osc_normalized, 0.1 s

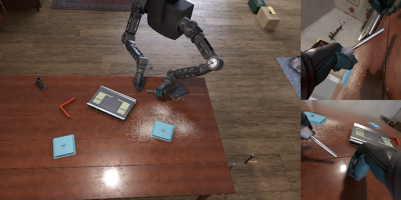R 453 150 16, -4 27 -96, 99 15 0, 0, tips 18 37 106, 19 53 108, 7 44 67, -10 42 59. L 456 345 47, 56 40 -73, -83 21 -52, 0, tips 36 -62 103, 20 -34 72, 6 -34 71, -9 -30 65. Base. Camera 1347 882 1419, -49 -34 -80, -65 75 8

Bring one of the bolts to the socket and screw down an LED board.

[0.000, 0.010, 0.016, 0.007, 0.001, 0.007, 1.00, 0.000, 0.000, 0.000, 0.000, 0.000, 0.000, 0.000, 0.000, 0.000, 0.000, 0.000, 0.000, 0.000, 0.000, 0.000, 0.000, 0.000, 0.000, 1.00, 0.000, 0.000, 0.000, 0.000, 0.000, 0.000, 0.000, 0.000, 0.000, 0.000, 0.000, 0.000, 0.000, 0.000, 0.000]
